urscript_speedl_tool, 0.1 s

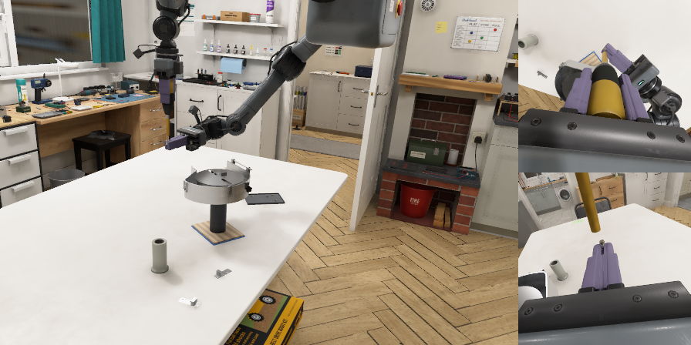R -270 390 1337, -62 12 -77, -78 0 63, 2. L -272 236 1329, 1 100 0, 16 0 99, 36. Base. Camera 652, 2 33 94, 100 -6 0

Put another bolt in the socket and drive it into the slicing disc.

speedl(in_tool([0.000, 0.000, 0.000, 0.00, 0.00, 0.00]), a=5) # right
rq_move(255) # right
speedl(in_tool([0.007, 0.003, 0.039, 0.00, 0.00, 0.00]), a=5) # left
rq_move(181) # left
set_base([0.000, 0.000, 0.00])
